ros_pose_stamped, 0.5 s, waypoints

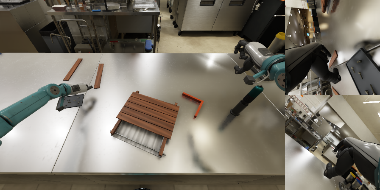R 589 -380 316, 64 0 -77, 77 -1 64, 30, tips 16 16 107, 16 78 108, 6 43 74. L 678 373 51, 63 31 -71, -45 89 -1, 30, tips 16 -16 107, 16 -78 108, 6 -44 74. Base. Head 0 48. Camera 151 0 590, 67 0 -74, 0 -100 0
right_pose: {position: {x: 0.5886, y: -0.3797, z: 0.3156}, orientation: {x: 0.668, y: 0.662, z: 0.240, w: 0.241}}
right_gripper: {position: 0.0299}
right_thumb: {thumb_x: 0.0161, thumb_y: 0.0158, thumb_z: 0.1073}
right_index: {index_x: 0.0162, index_y: 0.0782, index_z: 0.1079}
right_middle: {middle_x: 0.0060, middle_y: 0.0433, middle_z: 0.0740}
left_pose: {position: {x: 0.6781, y: 0.3734, z: 0.0513}, orientation: {x: -0.214, y: 0.900, z: 0.085, w: 0.371}}
left_gripper: {position: 0.0301}
left_thumb: {thumb_x: 0.0157, thumb_y: -0.0158, thumb_z: 0.1069}
left_index: {index_x: 0.0160, index_y: -0.0781, index_z: 0.1078}
left_middle: {middle_x: 0.0061, middle_y: -0.0438, middle_z: 0.0740}
base: {forward: 0.0000, left: 0.0000, turn_left: 0.000}
head: {pan: -0.001, tilt: 0.839}

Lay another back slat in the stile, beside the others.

right_pose: {position: {x: 0.5884, y: -0.3806, z: 0.3161}, orientation: {x: 0.668, y: 0.662, z: 0.240, w: 0.241}}
right_gripper: {position: 0.0298}
right_thumb: {thumb_x: 0.0160, thumb_y: 0.0158, thumb_z: 0.1074}
right_index: {index_x: 0.0161, index_y: 0.0784, index_z: 0.1079}
right_middle: {middle_x: 0.0060, middle_y: 0.0433, middle_z: 0.0741}
left_pose: {position: {x: 0.6773, y: 0.3736, z: 0.0505}, orientation: {x: -0.214, y: 0.900, z: 0.085, w: 0.371}}
left_gripper: {position: 0.0298}
left_thumb: {thumb_x: 0.0156, thumb_y: -0.0156, thumb_z: 0.1068}
left_index: {index_x: 0.0158, index_y: -0.0785, index_z: 0.1078}
left_middle: {middle_x: 0.0061, middle_y: -0.0439, middle_z: 0.0735}
base: {forward: -0.0049, left: 0.0361, turn_left: -0.064}
